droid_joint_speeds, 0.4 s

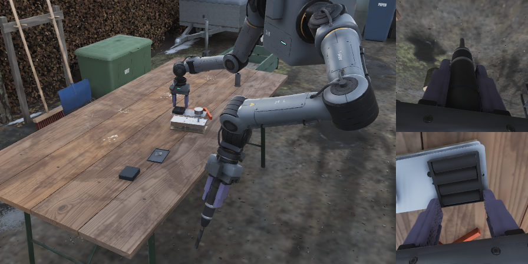R joints 6 24 50 56 -43 -74 105, 314 -652 125, 0 0 -100, 89 -46 0, 57. L joints 55 70 -86 119 -60 -48 159, 406 370 293, 37 21 -90, -50 86 0, 33. Torso joints 653. Base. Camera 636 1175 975, -20 -85 -48, -97 22 0

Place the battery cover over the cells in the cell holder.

[0.03, -0.20, 0.07, 0.36, -0.12, -0.27, 0.11, 0.34, 0.00, 0.00, 0.00, 0.00, 0.00, 0.00, 0.00, 1.00, 0.000, 0.000, 0.000, 0.000]
